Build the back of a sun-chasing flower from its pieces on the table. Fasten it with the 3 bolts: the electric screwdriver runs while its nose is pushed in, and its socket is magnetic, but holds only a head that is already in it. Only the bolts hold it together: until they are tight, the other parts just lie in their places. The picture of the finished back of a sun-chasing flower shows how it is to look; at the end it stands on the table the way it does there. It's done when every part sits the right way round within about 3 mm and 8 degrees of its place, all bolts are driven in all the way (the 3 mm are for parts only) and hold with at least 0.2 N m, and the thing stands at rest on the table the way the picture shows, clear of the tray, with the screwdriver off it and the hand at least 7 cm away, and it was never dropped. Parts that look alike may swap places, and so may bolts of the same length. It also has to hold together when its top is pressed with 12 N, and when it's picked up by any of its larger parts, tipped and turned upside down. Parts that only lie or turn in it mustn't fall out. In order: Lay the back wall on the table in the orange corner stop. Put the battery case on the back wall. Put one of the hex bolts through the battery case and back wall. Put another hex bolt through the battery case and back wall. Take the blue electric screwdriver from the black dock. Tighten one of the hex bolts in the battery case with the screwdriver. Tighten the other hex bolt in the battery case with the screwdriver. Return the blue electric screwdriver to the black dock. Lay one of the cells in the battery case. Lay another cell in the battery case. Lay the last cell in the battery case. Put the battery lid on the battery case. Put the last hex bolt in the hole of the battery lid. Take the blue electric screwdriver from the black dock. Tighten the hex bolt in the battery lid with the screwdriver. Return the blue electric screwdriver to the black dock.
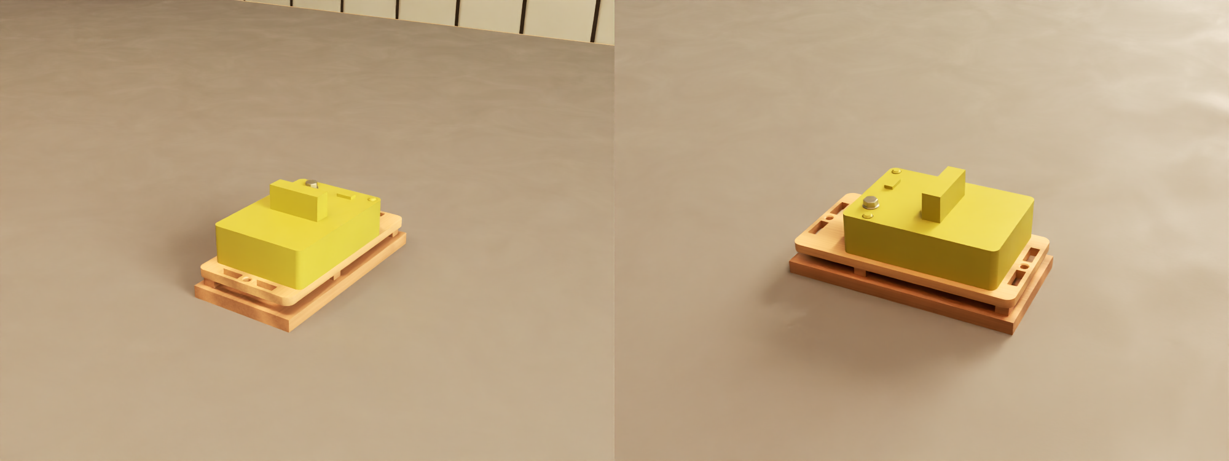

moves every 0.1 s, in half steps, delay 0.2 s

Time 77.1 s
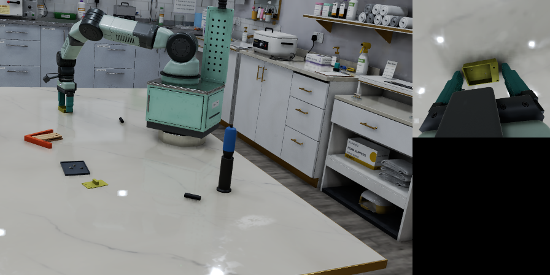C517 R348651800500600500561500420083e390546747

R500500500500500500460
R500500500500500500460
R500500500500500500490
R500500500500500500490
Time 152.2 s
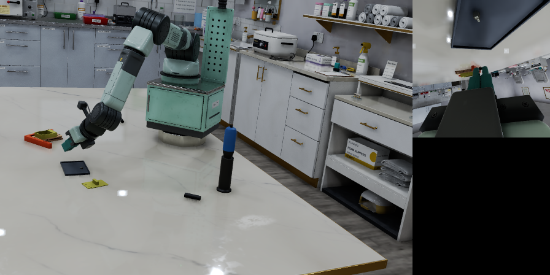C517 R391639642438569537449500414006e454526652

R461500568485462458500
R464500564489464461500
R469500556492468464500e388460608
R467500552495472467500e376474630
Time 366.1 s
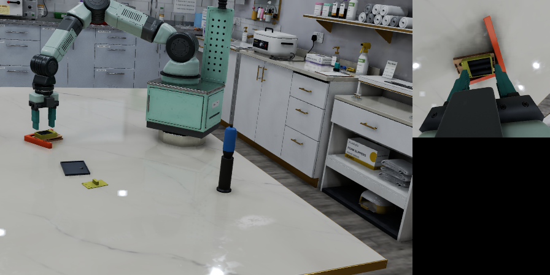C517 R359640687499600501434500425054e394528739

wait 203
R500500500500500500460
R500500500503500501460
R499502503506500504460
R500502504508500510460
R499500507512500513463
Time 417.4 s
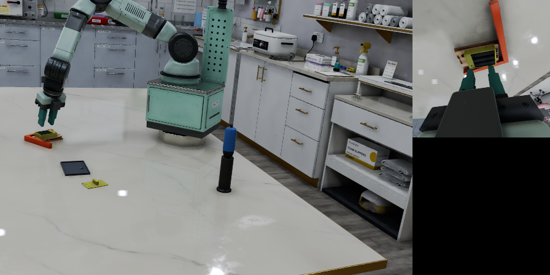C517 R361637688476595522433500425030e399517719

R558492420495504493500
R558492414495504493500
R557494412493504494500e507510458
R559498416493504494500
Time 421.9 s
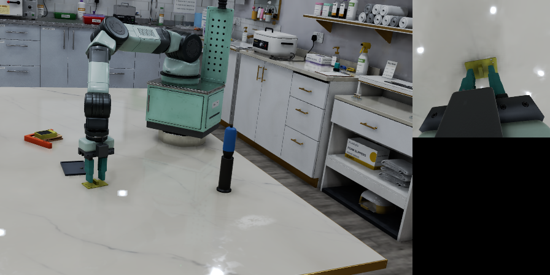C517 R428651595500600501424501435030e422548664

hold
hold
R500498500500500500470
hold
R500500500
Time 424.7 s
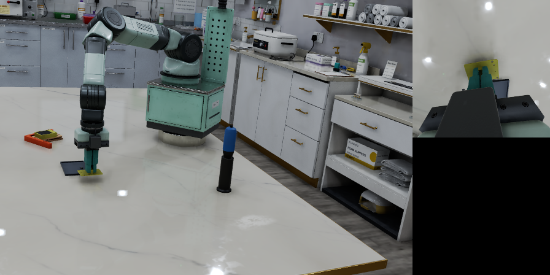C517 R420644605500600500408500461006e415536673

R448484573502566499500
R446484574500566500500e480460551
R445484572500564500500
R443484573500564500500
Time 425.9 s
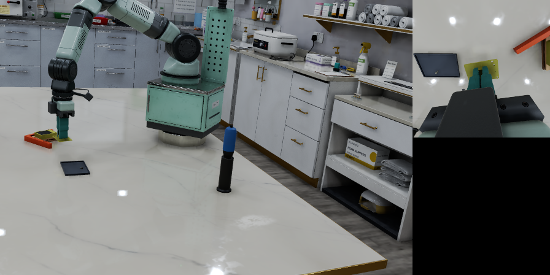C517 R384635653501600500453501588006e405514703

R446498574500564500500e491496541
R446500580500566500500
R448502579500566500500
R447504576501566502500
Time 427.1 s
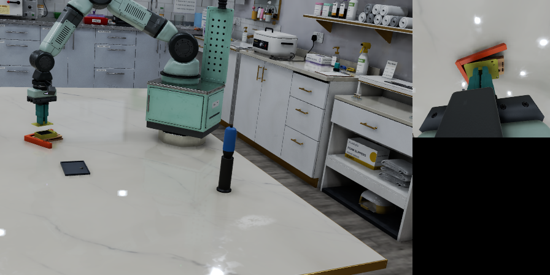C517 R355637693500600499565500576006e399516721

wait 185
R502500499
R509504494
R516510487
R520516481
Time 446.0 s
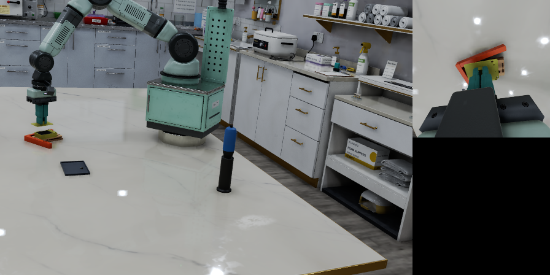C517 R355638693500600499566500575006e400516720

R523518478501500502500
R517518484
R506512493
hold
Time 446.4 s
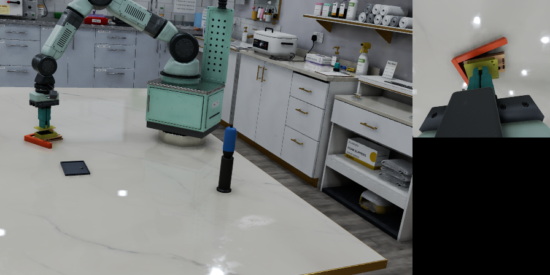C517 R360641688500600500566501575006e400517716

hold
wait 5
R502502499
R502504499
R501504497
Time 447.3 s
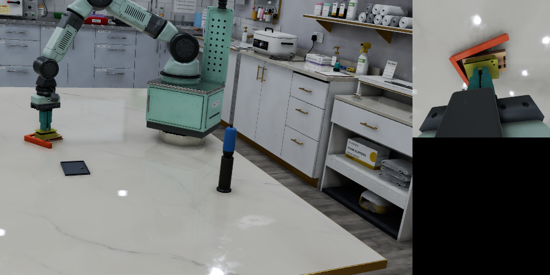C517 R360642688499600500566501575006e400517715

R499504498
hold
R500502500
R500504500
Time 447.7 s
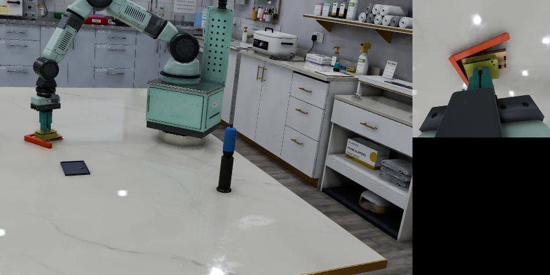C517 R360643688499600500566500575006e400518715

hold
R500500500
hold
hold
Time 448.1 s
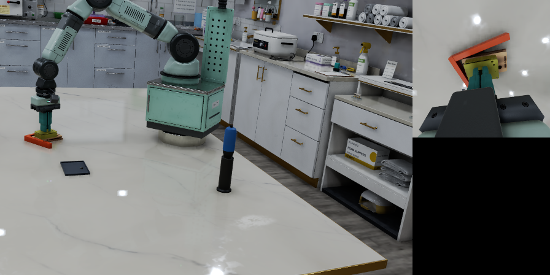C517 R360643688500600500566500575006e400518715

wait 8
R501500502
hold
R499502503
R496502502
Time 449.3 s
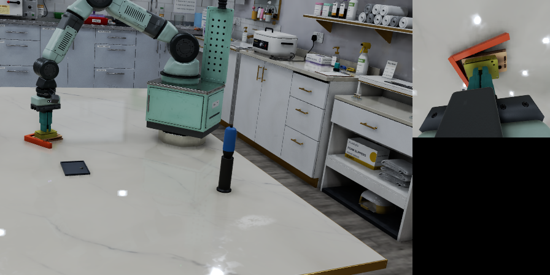C517 R360643688499600500566501575006e400518715

hold
R498500501
R498502501
hold
R498504501
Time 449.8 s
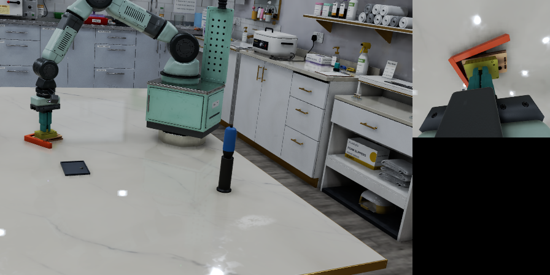C517 R360643688500600500566500575006e399518715

R498506501
R500500500500500500500
hold
hold
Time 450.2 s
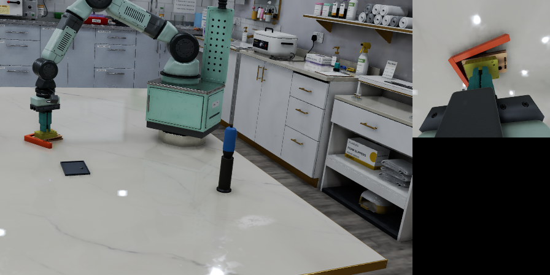C517 R360644688500600500566500575006e399519715

hold
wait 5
R500496500
R500492500
R497488503
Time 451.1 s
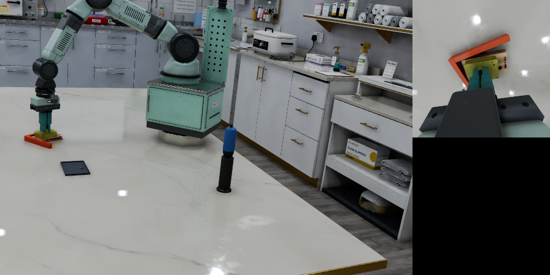C517 R360643688500600500566500575006e399518715

R494484507
R488482513
R483482518
R483484516
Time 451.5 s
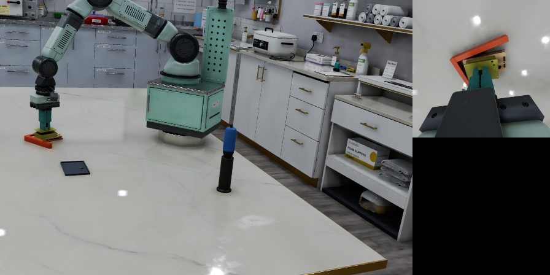C517 R359640689500600500566500575006e400516717

R486488512
R490492506
hold
R500500500
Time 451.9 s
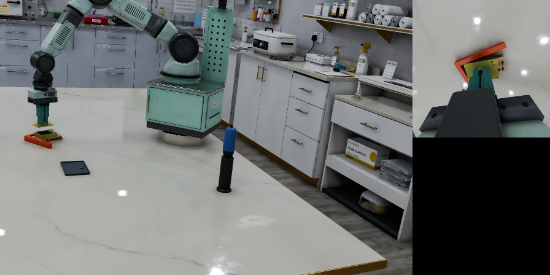C517 R356637692500600500566500575006e400516720

hold
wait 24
R502502499
R508506493
R516512485500498500500
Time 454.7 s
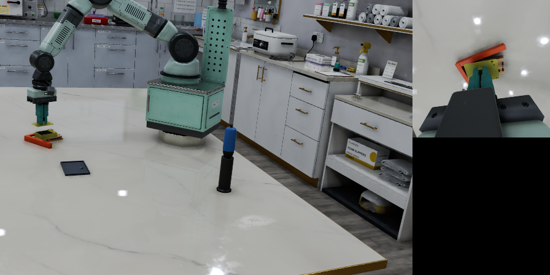C517 R356637692500600500566500575006e400516719

R520518481
R520522481
R513518488
R505510496
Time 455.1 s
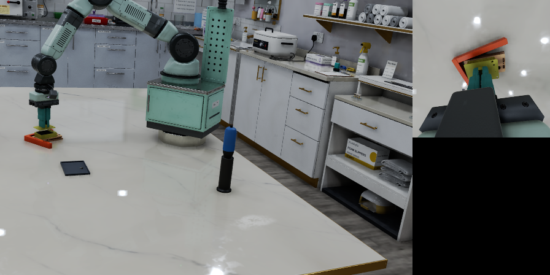C517 R359641689500600500565500576006e400517716

hold
R499502498
hold
R500500500
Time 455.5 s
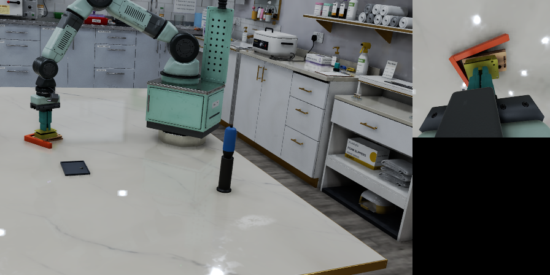C517 R360642688500600500565500576006e400517715

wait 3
R500502500
R502504499
R503504501
R501504502
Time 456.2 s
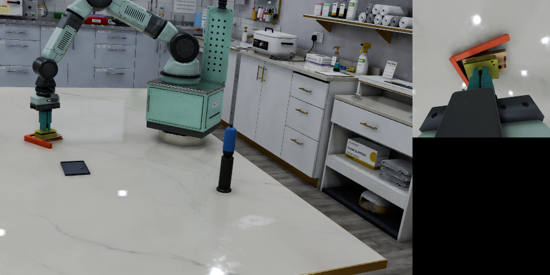C517 R360643688500600500565500576006e400518715

hold
R500500500
hold
hold
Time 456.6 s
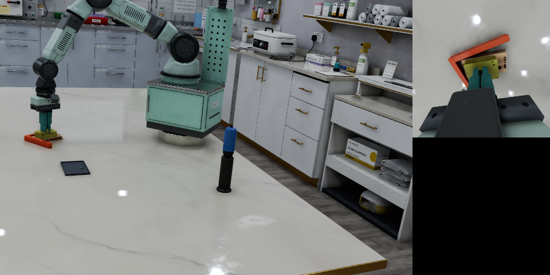C517 R360643688500600500565500576006e400518715

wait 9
R500502500
hold
hold
R498500501
hold
hold
hold
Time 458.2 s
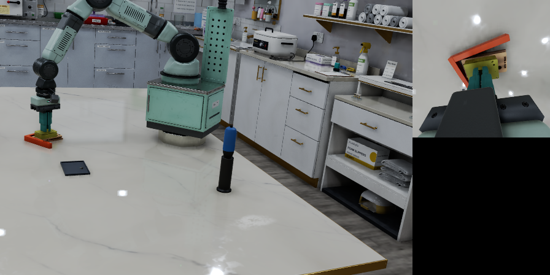C517 R360643688500600500565500576006e400518715

R500502500
R499502498
R499504498
R500504500
R500504500
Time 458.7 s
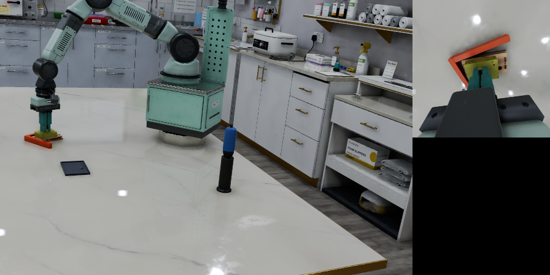C517 R360644688500600500565500576006e399519715

R500500500
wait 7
R500500500500500500519
hold
hold
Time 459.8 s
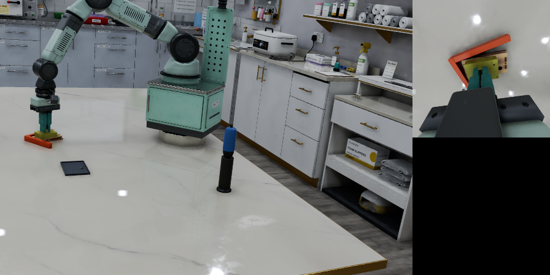C517 R360644688500600500565500576006e399519715

hold
R500498500
R500492500
R500484500
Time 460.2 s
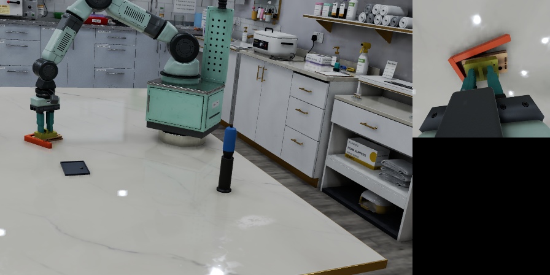C517 R360644688500600500565500576025e399519715

R498478501
R498478501
R500480500
R501486497
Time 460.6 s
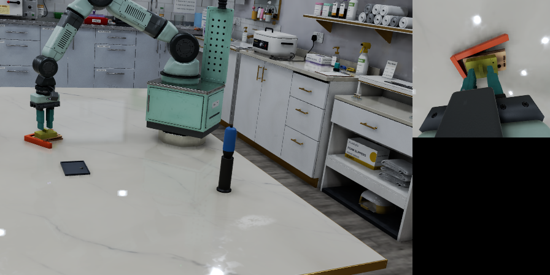C517 R360640688500600500565500576025e400517715

hold
hold
hold
hold
hold
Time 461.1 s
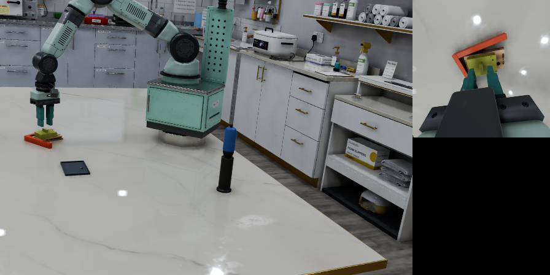C517 R360638688500600500565500576025e401514716

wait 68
R501498497500496500500
R506496493500488500500
R514492486500476500500
R520490475500462500500
R527488465500446500500
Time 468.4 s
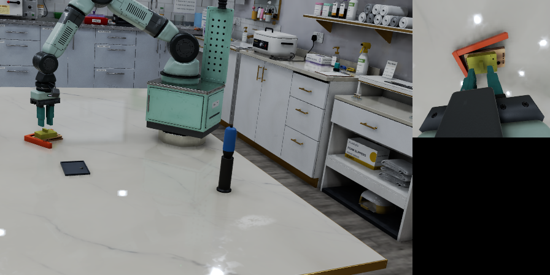C517 R361637687500600500558500581025e402514715

R533488459500436500500
R536490455500432500500
R537494453500430500500e502498495
R534496452500430500518
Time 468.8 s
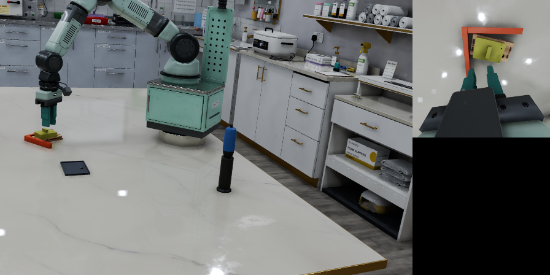C517 R368635678500600500518500598025e403512713

R534496452500432500500
R536498451500430500500
R535500453500430500500
R536502455500430500500
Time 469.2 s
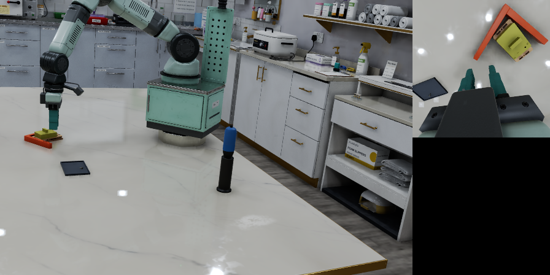C517 R375634668500600500467500594043e404512711

R536502455500430500500e494514491
R536502451499430498500
R534504452500432500500
R536506451500430500500
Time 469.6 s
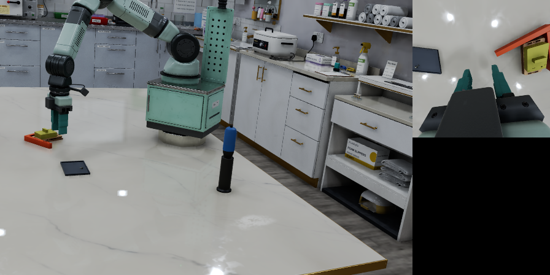C517 R383634658500600500424501566043e403514708

R534506456500430500500
R534508456500430500500
R536508451500430500500
R536510451500430500500e495528476
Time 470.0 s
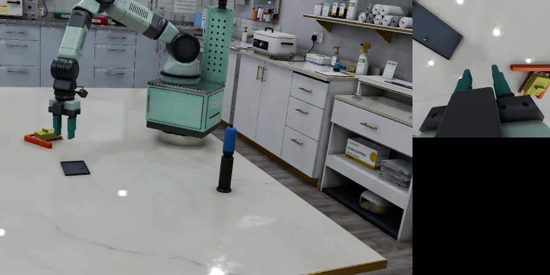C517 R389635650500600500403501526043e403517705

R535510453500432500500
R534510452500430500500
R531510453500432500500
R534516452500430500500
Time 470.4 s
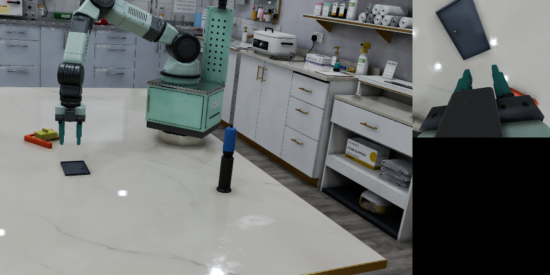C517 R398638638500600500405500468043e403524698

R534520452500428500500e501540470
R532520457500436500500
R529520460500442500500
R523514467498454501500
